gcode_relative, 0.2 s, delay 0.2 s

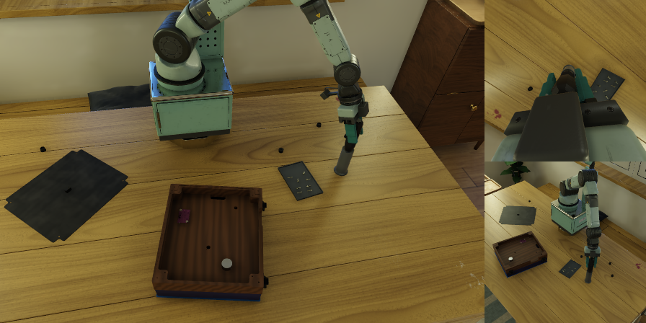R 282 483 172, 25 27 -93, 72 -69 -1, 38. Camera 1063 -76 973, -66 17 -73, 20 98 5

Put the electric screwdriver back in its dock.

G91 G1 X-0.9 Y0.2 Z-1.2 A0.0 B0.0 C0.0 S28.1
